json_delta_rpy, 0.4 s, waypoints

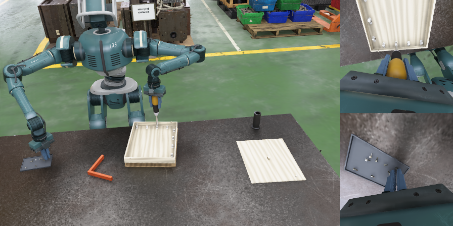R 486 -316 19, 0 -1 -100, -78 63 0, 6. L 309 269 173, -1 -1 -100, -42 -91 1, 36. Base. Camera 1708 281 1035, -84 4 -55, 7 100 -4

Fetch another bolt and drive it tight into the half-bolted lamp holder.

{"right": {"position": {"x": -0.7, "y": 0.5, "z": -4.7}, "rotation": {"roll": 0.2, "pitch": 0.2, "yaw": 0.1}, "grip": 0.00}, "left": {"position": {"x": 0.9, "y": 0.1, "z": -5.6}, "rotation": {"roll": 0.5, "pitch": -0.4, "yaw": -0.1}, "grip": 0.00}, "base": {"forward": 0.0, "left": -0.6, "turn_left": 0.0}}
